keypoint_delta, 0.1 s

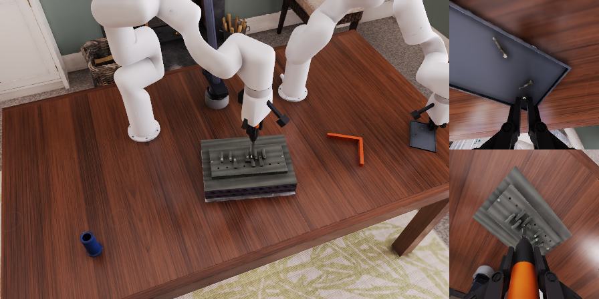R 98 846 794, 1 100 0, -61 0 -79, 30. L 833 1070 1019, 16 99 3, -15 -1 99, 10. Camera 1861, 0 77 64, 100 -1 0

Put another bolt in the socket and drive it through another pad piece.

R500499500482501477518500524 L500500501499500503500500495
